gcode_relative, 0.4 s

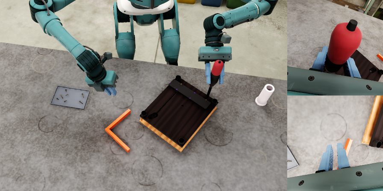R 531 -203 856, 1 31 -95, 32 90 29, 11. L 600 174 980, 86 -9 -50, -10 -100 0, 34. Base. Camera 1181 -144 1830, -54 6 -84, 10 100 0

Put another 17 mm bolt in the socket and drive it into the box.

T1 G91 G1 X-31.5 Y-84.2 Z-19.9 A-11.1 B-0.7 C23.4 S11.2
T2 G91 G1 X0.0 Y0.0 Z0.0 A0.0 B0.0 C0.0 S10.0
